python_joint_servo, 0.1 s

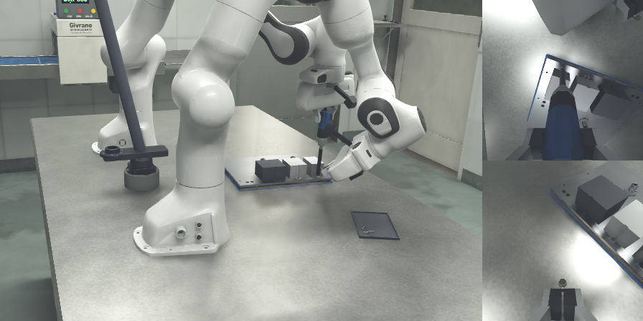R joints -6 24 5 129 33 73 16, 451 -268 93, -57 56 -60, 67 74 6, 2. L joints 54 29 -5 96 1 56 -26, 502 -143 206, 1 4 -100, -96 -27 -2, 30. Camera -304 -1487 591, 36 88 -32, 93 -37 3
right.servo_j([-0.101, 0.420, 0.081, 2.254, 0.580, 1.275, 0.281])
right.gripper.move(0.002)
left.servo_j([0.938, 0.511, -0.095, 1.677, 0.014, 0.979, -0.448])
left.gripper.move(0.030)

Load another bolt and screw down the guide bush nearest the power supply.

right.servo_j([-0.099, 0.473, 0.108, 2.205, 0.639, 1.384, 0.352])
right.gripper.move(0.000)
left.servo_j([0.940, 0.516, -0.095, 1.683, 0.012, 0.971, -0.446])
left.gripper.move(0.000)
